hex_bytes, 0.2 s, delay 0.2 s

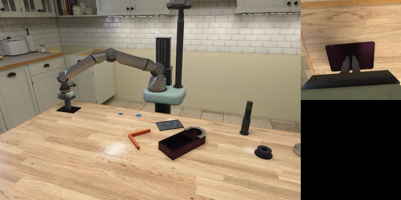R -600 592 1308, 0 100 1, 96 0 -29, 7. Base. Camera 608, -1 38 92, 100 2 0

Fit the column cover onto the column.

8007FF783800800800FFF800800800
